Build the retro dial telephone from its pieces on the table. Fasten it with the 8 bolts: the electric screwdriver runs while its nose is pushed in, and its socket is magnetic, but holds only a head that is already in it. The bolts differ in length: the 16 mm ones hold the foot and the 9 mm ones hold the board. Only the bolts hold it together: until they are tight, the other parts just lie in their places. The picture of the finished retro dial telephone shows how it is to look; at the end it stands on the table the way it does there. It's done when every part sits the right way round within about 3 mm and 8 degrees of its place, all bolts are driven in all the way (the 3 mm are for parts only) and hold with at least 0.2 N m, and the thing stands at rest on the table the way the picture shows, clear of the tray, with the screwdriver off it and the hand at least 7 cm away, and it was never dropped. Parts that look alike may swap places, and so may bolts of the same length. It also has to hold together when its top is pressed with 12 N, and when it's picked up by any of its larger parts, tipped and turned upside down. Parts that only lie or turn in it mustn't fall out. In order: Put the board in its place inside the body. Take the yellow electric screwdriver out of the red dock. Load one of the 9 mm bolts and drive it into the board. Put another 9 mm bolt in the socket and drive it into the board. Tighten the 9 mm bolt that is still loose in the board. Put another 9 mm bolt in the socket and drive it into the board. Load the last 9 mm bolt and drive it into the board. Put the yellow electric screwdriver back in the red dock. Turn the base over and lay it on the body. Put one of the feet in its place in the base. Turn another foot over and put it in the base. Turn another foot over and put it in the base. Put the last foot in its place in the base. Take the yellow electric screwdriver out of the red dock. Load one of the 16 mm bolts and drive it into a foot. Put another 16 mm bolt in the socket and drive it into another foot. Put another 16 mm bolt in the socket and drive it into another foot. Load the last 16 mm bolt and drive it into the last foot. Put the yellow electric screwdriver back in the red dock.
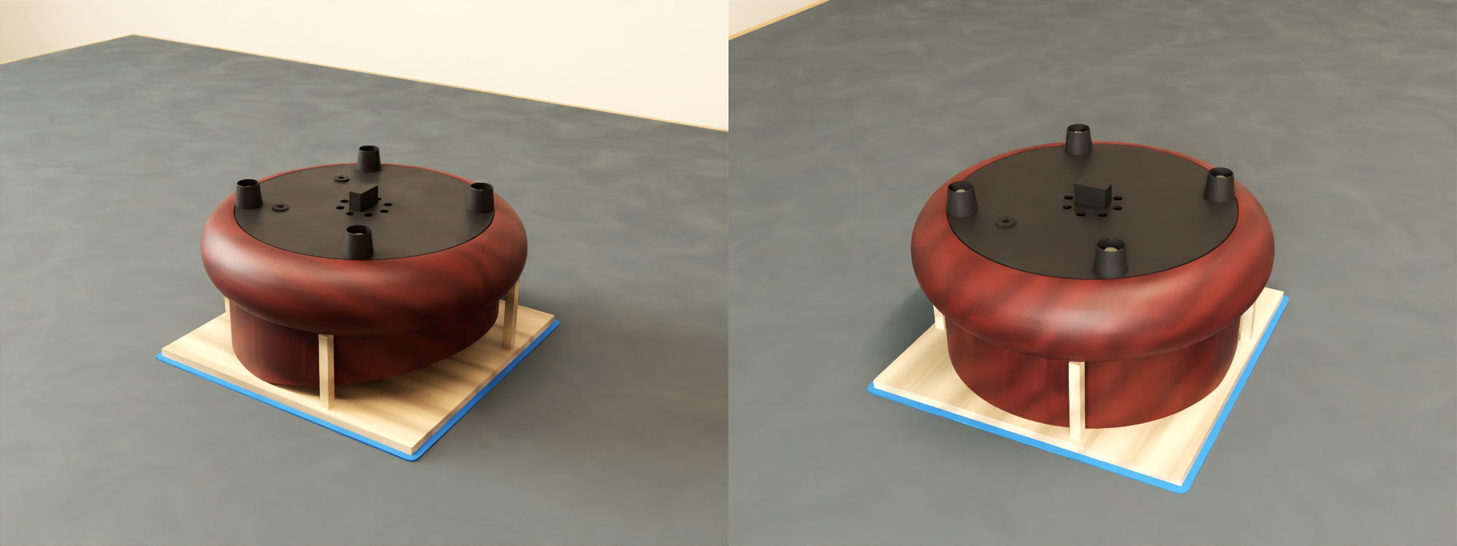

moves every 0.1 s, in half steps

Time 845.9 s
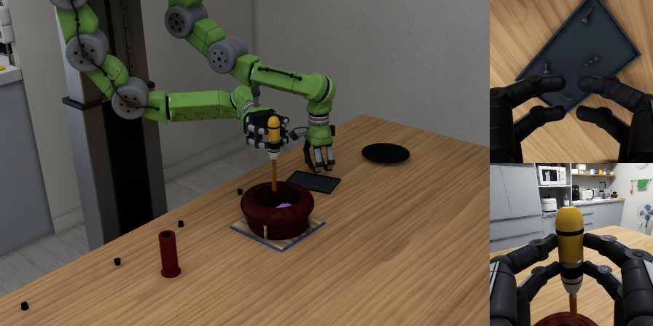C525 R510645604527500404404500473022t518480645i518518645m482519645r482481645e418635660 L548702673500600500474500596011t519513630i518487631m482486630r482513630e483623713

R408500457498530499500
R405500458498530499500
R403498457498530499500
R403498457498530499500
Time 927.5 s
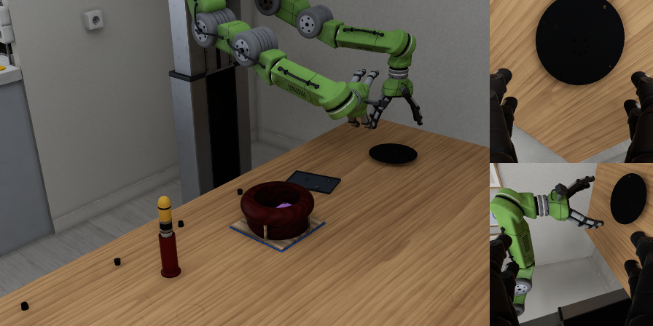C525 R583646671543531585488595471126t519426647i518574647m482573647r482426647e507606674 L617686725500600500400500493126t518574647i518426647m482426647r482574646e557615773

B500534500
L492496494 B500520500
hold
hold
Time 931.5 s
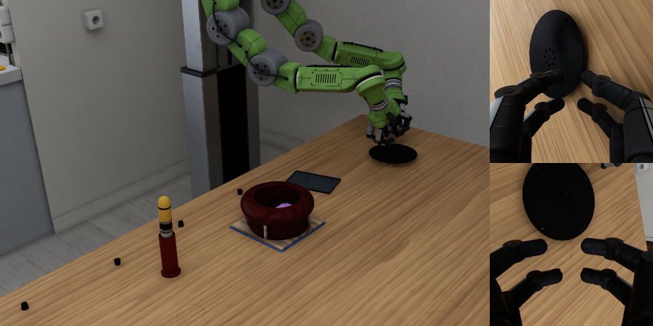C525 R608686692541584536578448535031t519470631i518517631m482517631r482483631e514631705 L618701737489568428489571569016t518517646i518485646m482485646r482514646e552633794

R519540517447438481500i500495500m500495500r500505500 L493510506478524475500t500490495i500519492m500518492r500482492
R519538517448438483500i500495500m500495500r500505500e515494520 L494506504484516482500t500491496i500513494m500513494r500487494
R517538516451438487500i500495500m500495500r500505500 L495504502490510489500t500504502i500489504m500491503r500509503
R513534515456444491500i500495500m500495500r500505500 L497502501t500504504
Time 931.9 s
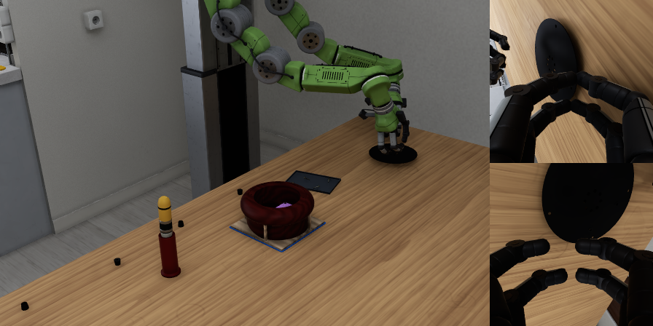C525 R612696695537590521543464583023t519472631i518511631m482511631r482488631e517631709 L617703738488560421509580560000t518512644i518497642m482493643r482507643e554634795

R510530513461454494500t500498501i500495500m500495500r500505500 Lt500503503
R507520510472466494500t500495502i500495500m500495500r500505500
R503512503484478497500t500496502i500499499m500499499r500501499
R501504503492488499500t500501499i500496497m500495497r500505497
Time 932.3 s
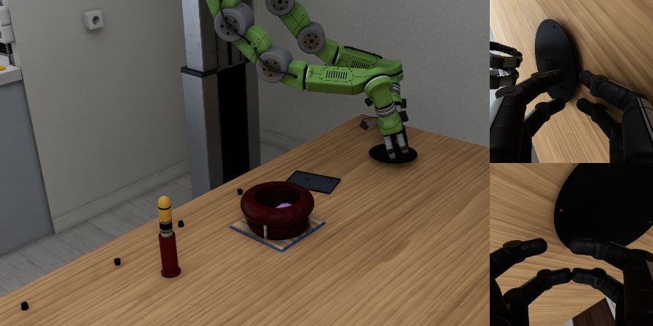C525 R615701697536593511516482597022t519468633i518506631m482507631r482493631e519631712 L617703738488560421509580559014t518515647i518485646m482485646r482515646e554634795

Rt500507497i500492494m500491494r500509494
Rt500510496i500488493m500487492r500513492
Ri500491494 L497498501
Rt500503499i500495498
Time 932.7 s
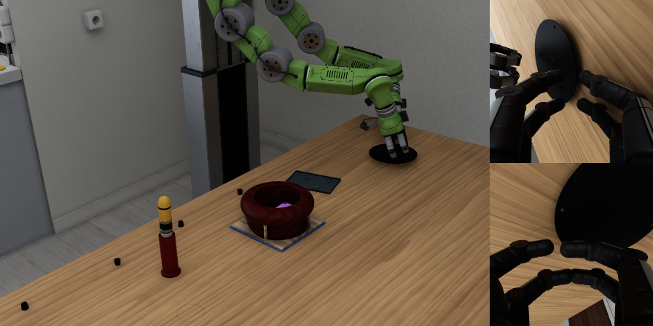C525 R615701697536593510514483598003t519477629i518496624m482505630r482494630e519631712 L617703738488560421509580559014t518515647i518485647m482485646r482515646e554634795

Rt500508497i500496499m500485492r500515492
hold
Rt500507498
Rt500505499
hold
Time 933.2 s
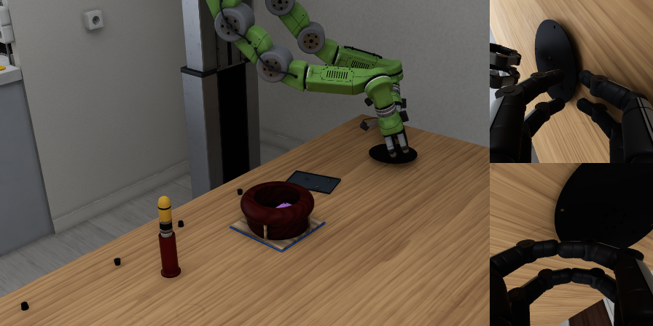C525 R615701697536593511515483598000t519483629i518495625m482505631r482494631e519631712 L617703738488560421509580559014t518515647i518485647m482485646r482515646e554634795

Rt500505498r500515490
hold
hold
hold
hold
Ri500496498
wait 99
R498502499i500497499m500486491r500514491
R497506501t500505499i500503501m500492494r500509494
R497510501t500505501i500512504m500502498r500499498
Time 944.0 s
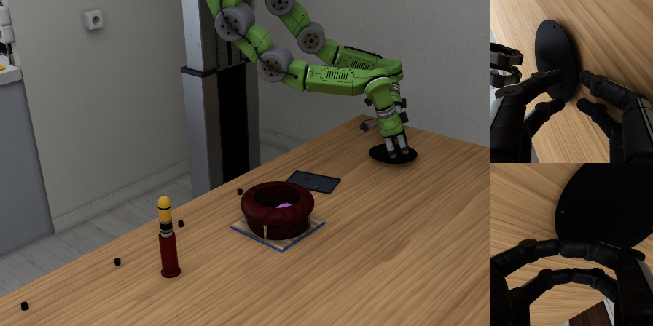C525 R615702697536593511515483598000t519484629i518497626m482505631r482494631e519631712 L617703738488560421509580559014t518515647i518485647m482485646r482515646e554634795

R499516502t500505502i500515505m500506499r500495499
R500520500m500506500r500494500
R500520500500502500500r500496501
R500518500
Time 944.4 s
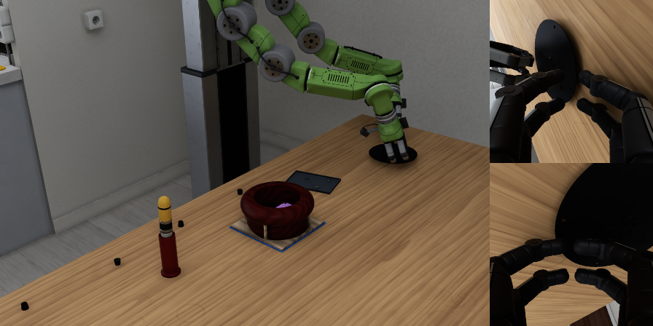C525 R615707697536593510515483597006t519488631i518511630m482511630r482489630e520630712 L617703738488560421509580559014t518515647i518485647m482485646r482515646e554634795

R499512502498500499500
R497510501
R497508501
R500506500
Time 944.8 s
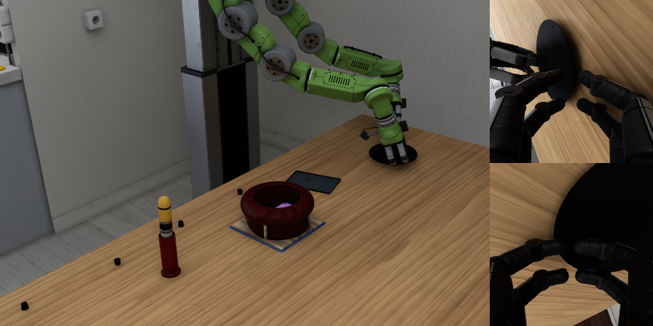C525 R615709697536593510515484598006t519488631i518511630m482512630r482489631e521630712 L617703738488560421509580559014t518515647i518485647m482485646r482515646e554634795

R500504500
R498504499
R496506500
R496506500
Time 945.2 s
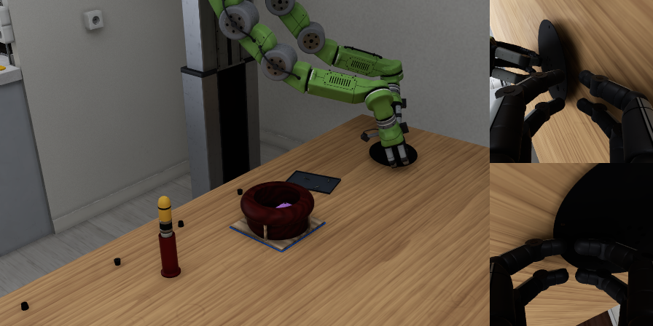C525 R616711697536593510515484598006t519489630i518511630m482512630r482489631e522630711 L617703738488560421509580559014t518515647i518485647m482485646r482515646e554634795

R497504501
R497502501
Rt499500501
hold
Rt499499501i500501501
Rt500499501
hold
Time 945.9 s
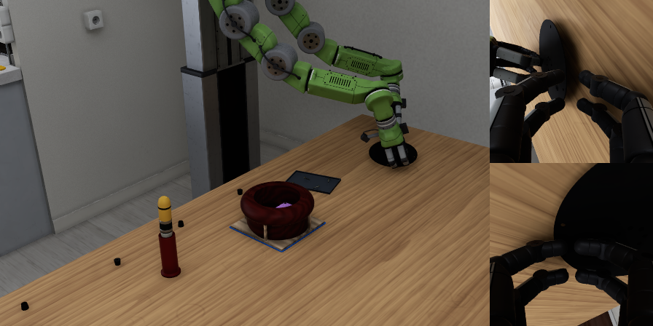C525 R616711697536593510515484598005t518489630i518511630m482512630r482489631e522629711 L617703738488560421509580559014t518515647i518485647m482485646r482515646e554634795

hold
Rt500498501
Ri500502501
Rt500498502
Ri500502502
hold
hold
hold
hold
hold
Rt501498502
Ri500502502
hold
Ri500502501
hold
hold
Ri500502501
hold
hold
Rt499498501
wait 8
Ri500501501
Rt500499502
hold
hold
hold
Rt501499501
hold
hold
Rt500499501
hold
hold
hold
hold
hold
Ri500500501
Ri500500501
Rt499499501i500500501
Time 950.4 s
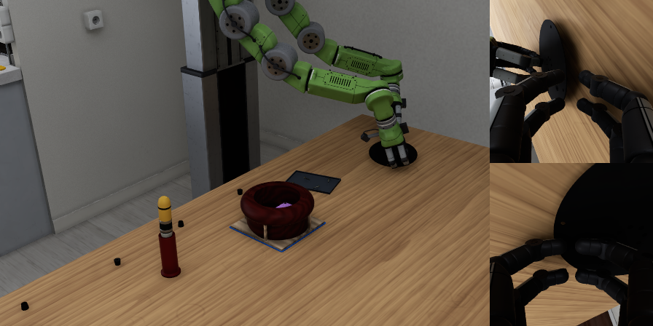C525 R616711697536593510515484598007t518488631i518511631m482512630r482489631e522629711 L617703738488560421509580559014t518515647i518485647m482485646r482515646e554634795

Ri500499500
Ri500501500
Ri500501500
Ri500501500
hold
hold
hold
hold
Rt501499501
hold
Ri500500501
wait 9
Rt499499501
hold
hold
hold
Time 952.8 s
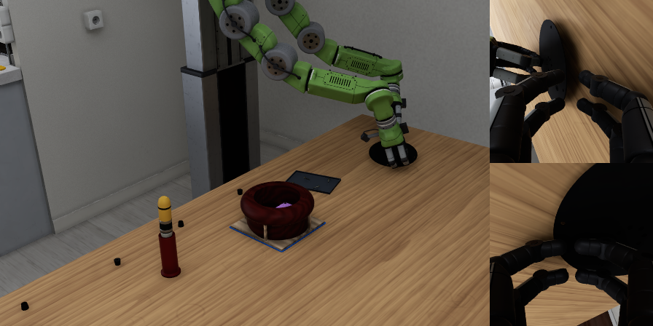C525 R616711697536593510515484598007t518489631i518512630m482512630r482489631e522629711 L617703738488560421509580559014t518515647i518485647m482485646r482515646e554634795

Ri500501500
hold
Rt500499502
hold
hold
Rt501499502
hold
hold
Rt500498501
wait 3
L497500497
L496500494500502500500
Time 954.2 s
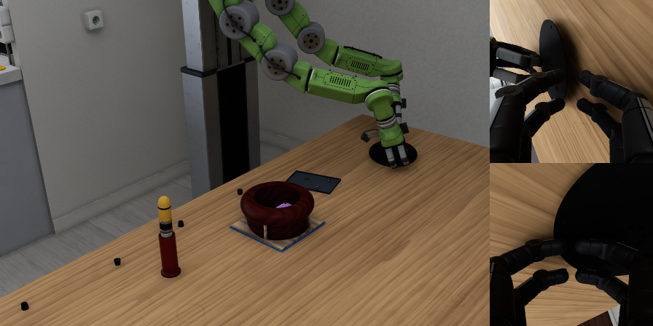C525 R616711697536593510515484598007t518488630i518512630m482512630r482489631e522629711 L617703738488560421509580559014t518515647i518485647m482485646r482515646e554634795

L494502493
Ri500499500 L493504490
L493504490
L495502491
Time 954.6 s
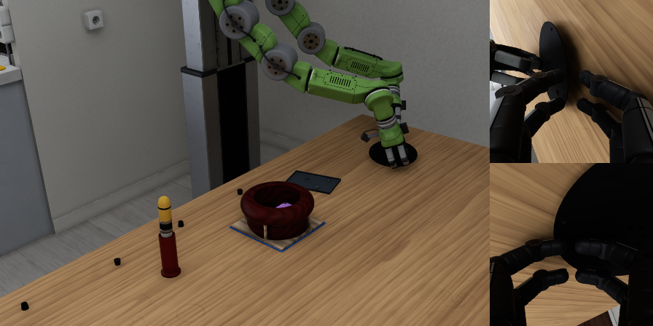C525 R616711697536593510515484598007t518489630i518511630m482512630r482489631e522629711 L616704736487560421510580559014t518515647i518485647m482485646r482515646e554634795

L495502491501500498500
L493502490
Rt500498502 L494502489
L499502488
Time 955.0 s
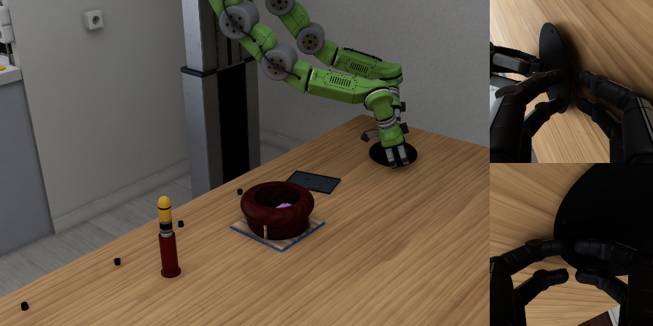C525 R616711697536593510515484598006t518489630i518511630m482512630r482489631e522629711 L615705734488561421510580560014t518515647i518485647m482485646r482515646e554635794

L498500490
L496500489
L496502489
L497502492
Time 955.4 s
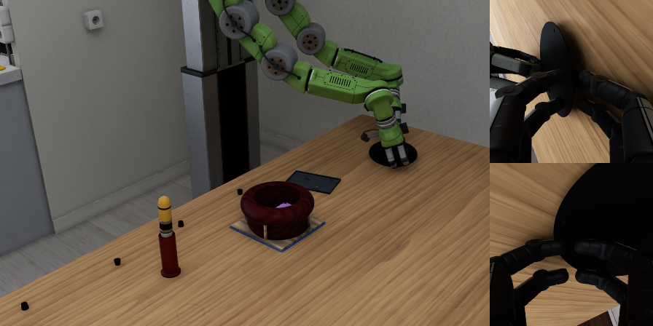C525 R616711697536593510515484598006t518489630i518511630m482512630r482489631e522629711 L615706731488560421510580560014t518515647i518485647m482485646r482515646e554635794

L497500492
L498500490
L496502489
L496502489
